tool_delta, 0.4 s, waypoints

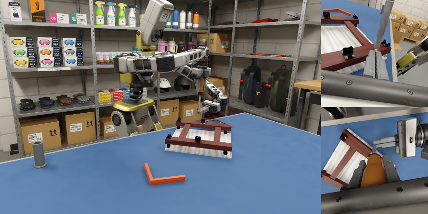R 234 265 1372, 0 100 1, 79 0 61, 35. L 242 406 1381, -78 21 -59, -61 0 79, 2. Base. Camera 507, 0 26 96, 100 -1 0

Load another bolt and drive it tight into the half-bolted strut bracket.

R501499507500500500465 L501500500500500500498
